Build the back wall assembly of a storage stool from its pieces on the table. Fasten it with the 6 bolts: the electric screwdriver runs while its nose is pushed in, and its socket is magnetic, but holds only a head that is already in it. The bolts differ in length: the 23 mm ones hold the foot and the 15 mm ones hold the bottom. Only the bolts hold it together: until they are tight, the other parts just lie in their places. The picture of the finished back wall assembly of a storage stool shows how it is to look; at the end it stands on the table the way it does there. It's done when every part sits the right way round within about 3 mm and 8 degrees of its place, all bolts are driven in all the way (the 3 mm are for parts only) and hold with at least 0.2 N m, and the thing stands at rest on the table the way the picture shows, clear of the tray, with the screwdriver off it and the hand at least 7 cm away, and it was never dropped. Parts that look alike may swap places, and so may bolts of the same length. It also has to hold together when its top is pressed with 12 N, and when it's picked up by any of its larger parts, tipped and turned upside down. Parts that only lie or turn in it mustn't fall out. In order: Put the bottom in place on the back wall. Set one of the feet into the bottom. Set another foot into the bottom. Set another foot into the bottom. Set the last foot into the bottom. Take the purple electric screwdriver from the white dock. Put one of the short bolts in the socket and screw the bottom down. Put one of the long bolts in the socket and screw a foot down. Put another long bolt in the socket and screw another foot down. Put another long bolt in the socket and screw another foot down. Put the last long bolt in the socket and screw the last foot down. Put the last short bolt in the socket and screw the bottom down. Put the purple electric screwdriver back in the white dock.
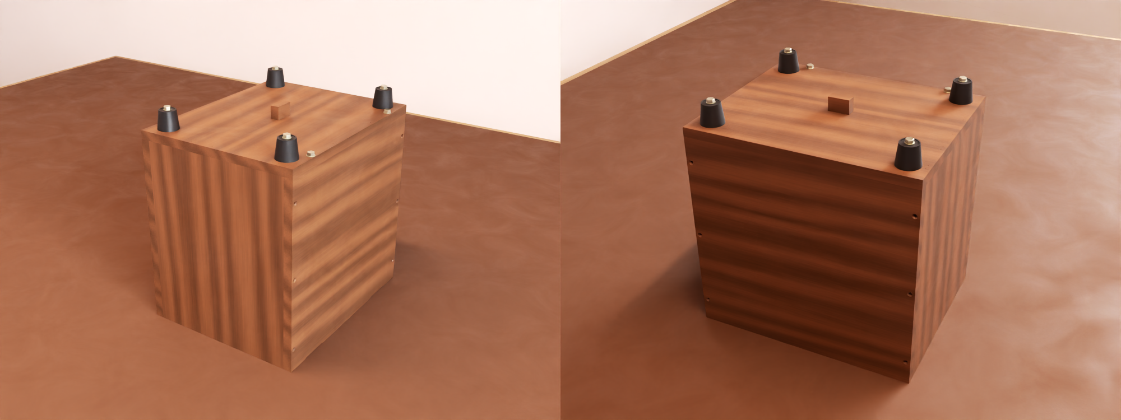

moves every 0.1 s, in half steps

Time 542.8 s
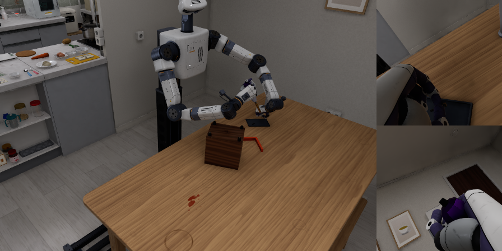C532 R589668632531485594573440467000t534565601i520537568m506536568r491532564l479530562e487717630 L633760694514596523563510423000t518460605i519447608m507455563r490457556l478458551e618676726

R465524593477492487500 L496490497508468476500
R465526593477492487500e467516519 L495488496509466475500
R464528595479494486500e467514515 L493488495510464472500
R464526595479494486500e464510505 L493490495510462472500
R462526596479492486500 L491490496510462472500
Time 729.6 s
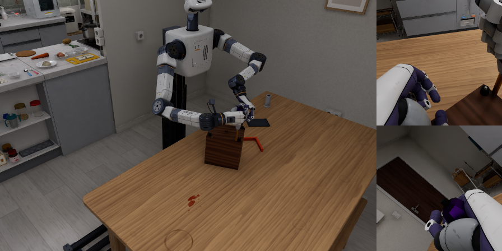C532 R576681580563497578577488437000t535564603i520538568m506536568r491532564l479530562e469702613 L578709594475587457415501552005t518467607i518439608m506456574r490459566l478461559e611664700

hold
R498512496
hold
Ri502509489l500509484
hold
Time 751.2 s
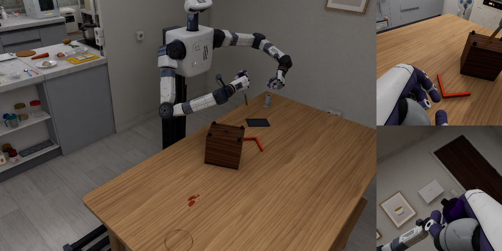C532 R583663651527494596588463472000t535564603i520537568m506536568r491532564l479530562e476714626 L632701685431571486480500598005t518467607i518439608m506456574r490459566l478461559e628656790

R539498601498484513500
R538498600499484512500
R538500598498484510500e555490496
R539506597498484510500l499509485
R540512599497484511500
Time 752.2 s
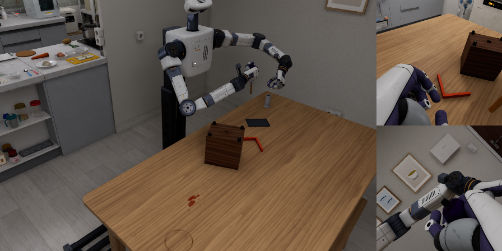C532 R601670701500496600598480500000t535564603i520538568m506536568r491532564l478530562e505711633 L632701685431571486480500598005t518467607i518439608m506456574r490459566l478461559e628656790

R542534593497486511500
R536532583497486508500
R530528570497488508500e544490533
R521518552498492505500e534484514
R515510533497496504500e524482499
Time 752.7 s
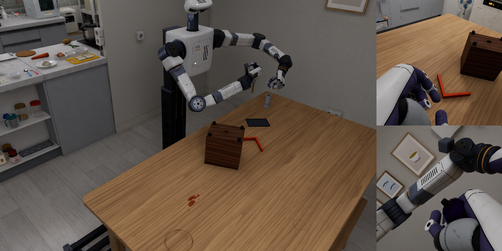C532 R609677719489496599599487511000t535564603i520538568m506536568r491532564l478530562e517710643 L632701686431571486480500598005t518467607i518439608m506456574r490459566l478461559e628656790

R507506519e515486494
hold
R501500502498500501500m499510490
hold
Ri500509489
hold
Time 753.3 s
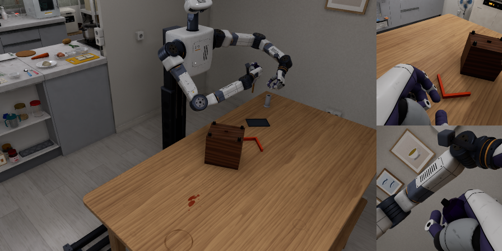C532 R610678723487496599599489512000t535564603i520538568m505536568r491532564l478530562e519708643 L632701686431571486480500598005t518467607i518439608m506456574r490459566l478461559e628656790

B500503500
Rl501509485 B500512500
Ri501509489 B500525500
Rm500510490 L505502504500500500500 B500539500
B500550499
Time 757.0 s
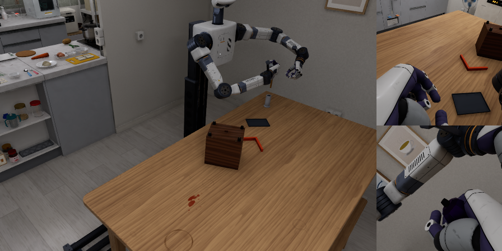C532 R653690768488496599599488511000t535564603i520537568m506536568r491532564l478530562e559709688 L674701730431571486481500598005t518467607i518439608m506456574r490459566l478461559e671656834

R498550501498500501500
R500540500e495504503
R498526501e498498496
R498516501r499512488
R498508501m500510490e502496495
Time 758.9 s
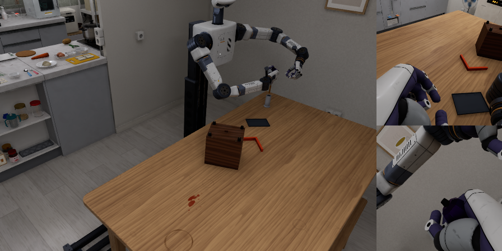C532 R653700768488496599599489511000t535564603i520538568m506536568r491532564l479530562e558711689 L674701730431571486481500598005t518467607i518439608m506456574r490459566l478461559e671656834

R501510497500500500500
R500518496e498502501
R498528496500500500500e497502499
R498540496500500500500i500509489e499500498
R498548496e501500502
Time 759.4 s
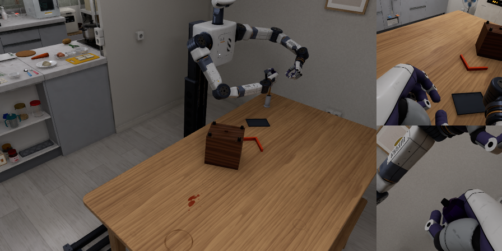C532 R653706767488495599599489511000t535564603i520538568m506536568r491532564l479530562e558711690 L674701730431571486481500598005t518467607i518439608m506456574r490459566l478461559e671656834

R499554498e503500505
R502556499e506500508
R503556501i501509489m499510490e509500509
R502550499e510498506
R500538500e508498507
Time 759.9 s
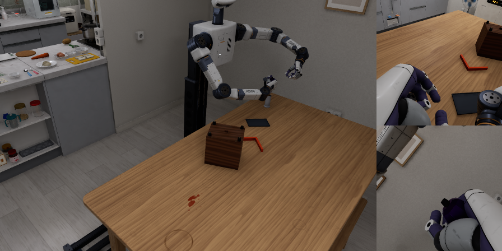C532 R653719767488495599599489511000t535564603i520537568m505536568r491532564l479530562e559712692 L674701730431571486481500598005t518467607i518439608m506456574r490459566l478461559e671656834

R499528498
R498520501
R499516498
R500512500m500510490
R500510500
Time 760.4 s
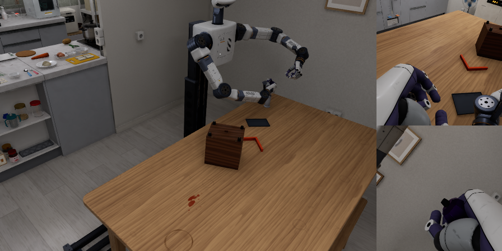C532 R653724767488495599599489511000t535564603i520537568m505536568r491532564l479530562e559712694 L674701730431571486481500598005t518467607i518439608m506456574r490459566l478461559e671656834

R500506500i502509489
R499506498r499512489l499509485
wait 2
R502500499l500509485
hold
R502500499502500499500i500501498m500501498r500502497l500505494
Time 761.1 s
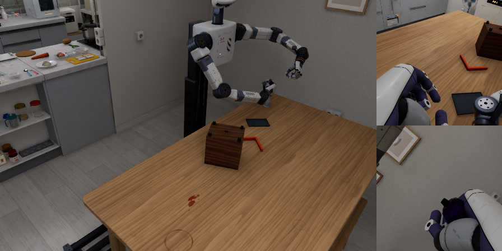C532 R653726767488495599599489511000t535564603i520537568m505536568r491532564l478530562e559712695 L674701730431571486481500598005t518467607i518439608m506456574r490459566l478461559e671656834

Rt499500502i500500502m500501499
Rt499486513i500498523m500502513r499502501l500505494
Rt491460523i501520550m499518540r499506525l501501506
Rt485443518i502558553m499551552r496537553l498516534
Rt487446507i502567530m499559538r497567550l494550543
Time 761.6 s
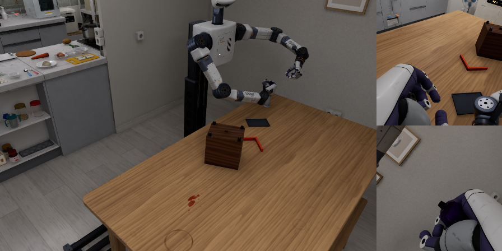C532 R653726766489495599599489511015t528526625i521558621m505554611r490539596l478532578e559712695 L674701730431571486481500598005t518467607i518439608m506456574r490459566l478461559e671656834

Rt488463498i500540505m500544515l491566528
Rt492481497i499515498m500524502l496551504
R498500501t494492498i499508498m500513500r500514498l500526493
Rt498497499r500510498l502510495
Rr500507499
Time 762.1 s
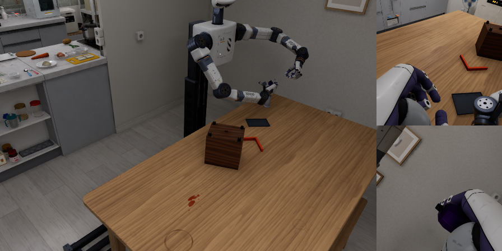C532 R653726767488494599599488511096t515489623i521604625m504604626r487602622l471601604e559712695 L674701730431571486481500598005t518467607i518439608m506456574r490459566l478461559e671656834

R499500498l501503499
R502500495
R502500486
R503500476e502492483
R505500461
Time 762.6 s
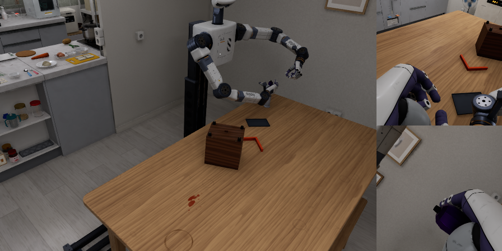C532 R653726764488494599599488511096t515488623i521606624m504606626r487607622l472605602e559712694 L674701730431571486481500598005t518467607i518439608m506456574r490459566l478461559e671656834

R505498450
R507494440
R507490435
R509478430
R508468433e497488472
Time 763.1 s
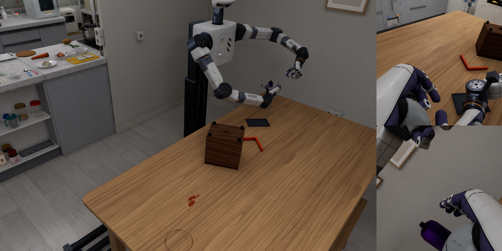C532 R655724750488494599599488511096t515488623i521606624m504606626r487607622l472605602e560709687 L674701730431571486481500598005t518467607i518439608m506456574r490459566l478461559e671656834

R507462444
R506464459
R507470474
R505482484
R503490492
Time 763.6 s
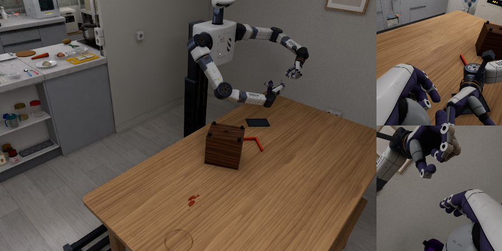C532 R656716740488494599599488511096t515488623i521606624m504606626r487607622l472605602e559706682 L674701730431571486481500598005t518467607i518439608m506456574r490459566l478461559e671656834

hold
hold
hold
hold
hold
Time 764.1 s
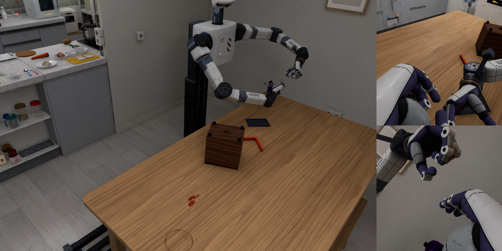C532 R656715739488494599599488511096t515488623i521606624m504606626r487607622l472605602e559706682 L674701730431571486481500598005t518467607i518439608m506456574r490459566l478461559e671656834

hold
hold
hold
hold
hold
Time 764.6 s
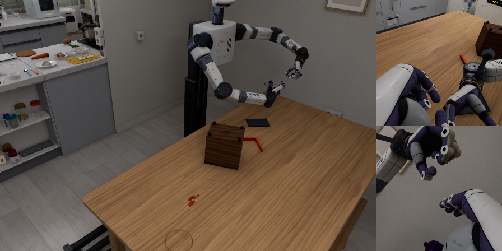C532 R656715739488494599599488511096t515488623i521606624m504606626r487607622l472605602e559706682 L674701730431571486481500598005t518467607i518439608m506456574r490459566l478461559e671656834

done
